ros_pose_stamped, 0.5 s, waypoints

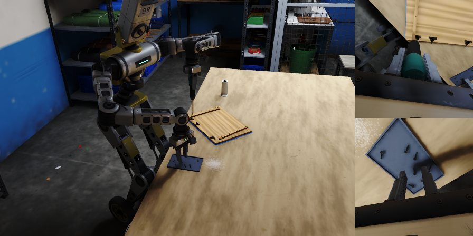R 490 -211 39, 0 0 -100, -13 -99 0, 30. L 314 141 207, -1 0 -100, 83 -56 -1, 36. Base. Camera 1139 -1091 888, -52 69 -51, 81 59 -4
right_pose: {position: {x: 0.4899, y: -0.2114, z: 0.0391}, orientation: {x: 0.998, y: -0.067, z: 0.000, w: 0.001}}
right_gripper: {position: 0.0303}
left_pose: {position: {x: 0.3139, y: 0.1414, z: 0.2067}, orientation: {x: -0.883, y: -0.469, z: 0.003, w: 0.002}}
left_gripper: {position: 0.0358}
base: {forward: 0.0000, left: 0.0000, turn_left: 0.000}

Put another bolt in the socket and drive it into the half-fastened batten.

right_pose: {position: {x: 0.4895, y: -0.2113, z: 0.0315}, orientation: {x: 0.998, y: -0.067, z: -0.001, w: 0.001}}
right_gripper: {position: 0.0087}
left_pose: {position: {x: 0.3153, y: 0.1429, z: 0.2050}, orientation: {x: -0.883, y: -0.469, z: 0.003, w: 0.002}}
left_gripper: {position: 0.0258}
base: {forward: 0.0000, left: 0.0000, turn_left: -0.001}
